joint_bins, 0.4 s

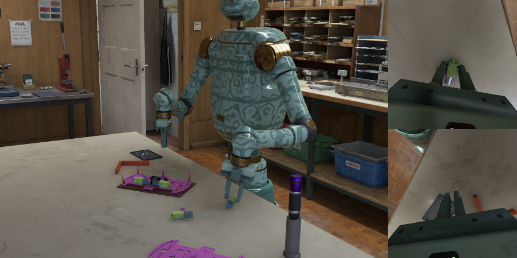R joints 23 19 -39 113 87 -148 145, 363 -133 80, 0 -1 -100, 62 79 -1, 10. L joints 0 35 9 98 76 -107 -104, 372 435 27, 13 -10 -99, -69 70 -16, 31. Torso joints 364. Base. Camera 1241 1715 626, -47 -85 -23, -87 49 1

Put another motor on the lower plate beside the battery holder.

128 128 128 128 128 128 128 23 128 128 128 127 128 128 128 1 128 128 128 128
